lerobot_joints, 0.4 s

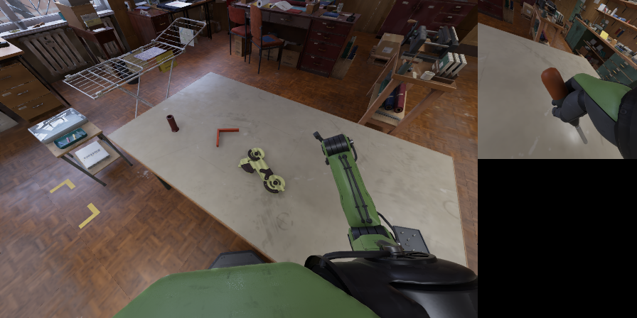R joints 12 34 100 -96 73, 493 -443 867, 8 2 -100, 27 -96 1, 1, tips 16 46 122, 24 63 123, 6 60 124, -10 45 57. Torso joints 709. Base. Head -5 54. Camera 123 -7 1455, 59 -5 -81, -9 -100 0
{"j1.pos": 12.3, "j2.pos": 34.3, "j3.pos": 99.8, "j4.pos": -96.5, "j5.pos": 72.9, "grip.pos": 1, "thumb_x.pos": 15.8, "thumb_y.pos": 45.7, "thumb_z.pos": 122.1, "index_x.pos": 24.0, "index_y.pos": 62.6, "index_z.pos": 123.0, "middle_x.pos": 6.5, "middle_y.pos": 60.2, "middle_z.pos": 123.6, "ring_x.pos": -10.1, "ring_y.pos": 44.8, "ring_z.pos": 56.9, "t1.pos": 709.0, "forward.pos": 0.0, "left.pos": 0.0, "turn_left.pos": 0.0, "pan.pos": -4.9, "tilt.pos": 53.9}

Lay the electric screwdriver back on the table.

{"j1.pos": 17.5, "j2.pos": 36.9, "j3.pos": 85.6, "j4.pos": -102.6, "j5.pos": 74.6, "grip.pos": 0, "thumb_x.pos": 13.1, "thumb_y.pos": 64.8, "thumb_z.pos": 112.7, "index_x.pos": 22.9, "index_y.pos": 57.9, "index_z.pos": 122.6, "middle_x.pos": 5.9, "middle_y.pos": 52.5, "middle_z.pos": 119.8, "ring_x.pos": -10.2, "ring_y.pos": 43.9, "ring_z.pos": 56.2, "t1.pos": 709.1, "forward.pos": 0.0, "left.pos": 0.0, "turn_left.pos": 0.0, "pan.pos": -5.0, "tilt.pos": 53.9}
